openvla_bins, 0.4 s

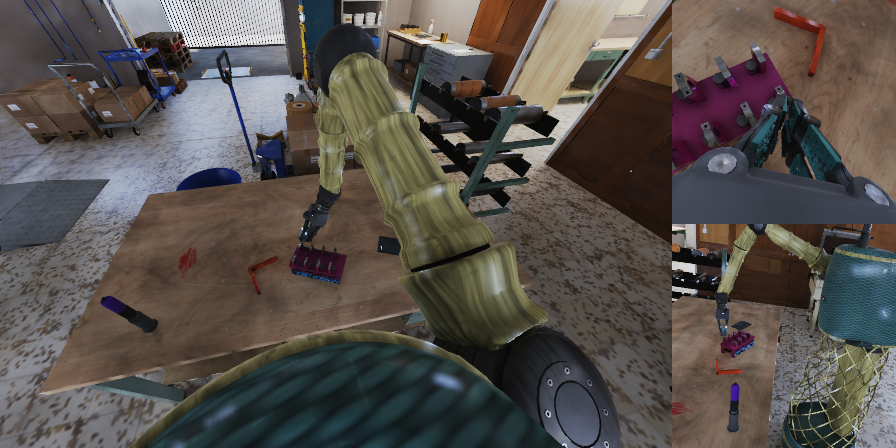R -127 56 954, -45 79 41, -53 -61 59, 6. Base. Head -27 47. Camera 1618, 0 -68 -73

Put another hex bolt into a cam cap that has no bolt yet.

128 129 129 128 128 128 15 128 128 128 128 128
